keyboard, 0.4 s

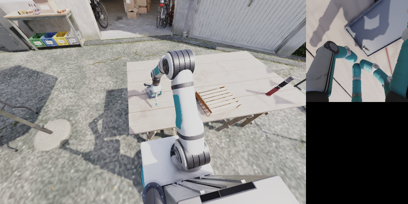R 25 765 621, 0 100 -1, 92 1 39, 10, tips 0 -13 133, 112 -37 129, 8 10 133, -8 10 132, -113 -37 129. Base. Head -11 55. Camera 1573, 0 82 58, 100 0 0

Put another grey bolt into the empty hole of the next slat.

> f22 w10 q18
